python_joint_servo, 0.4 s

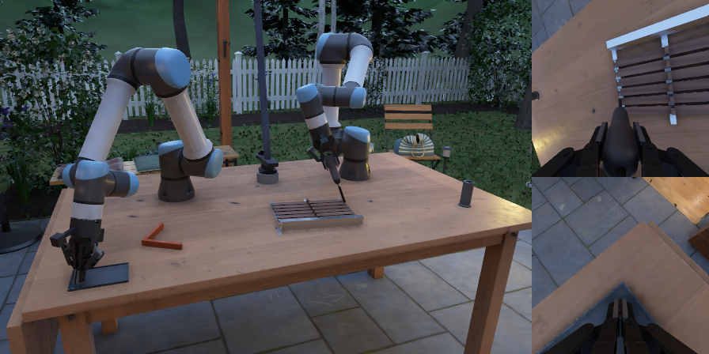R joints -42 30 112 162 90 -1, 625 -737 30, 27 -22 -94, -65 -76 -1, 2. L joints 38 -2 118 111 110 19, 359 126 182, 15 33 -93, -31 -88 -36, 34. Camera 1639 -570 612, -90 31 -32, 32 95 1
right.servo_j([-0.727, 0.527, 1.952, 2.828, 1.562, -0.015])
right.gripper.move(0.002)
left.servo_j([0.659, -0.038, 2.066, 1.943, 1.928, 0.329])
left.gripper.move(0.034)

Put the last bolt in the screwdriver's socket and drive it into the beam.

right.servo_j([-0.728, 0.498, 1.947, 2.794, 1.561, -0.015])
right.gripper.move(0.000)
left.servo_j([0.660, -0.038, 2.064, 1.940, 1.929, 0.330])
left.gripper.move(0.024)
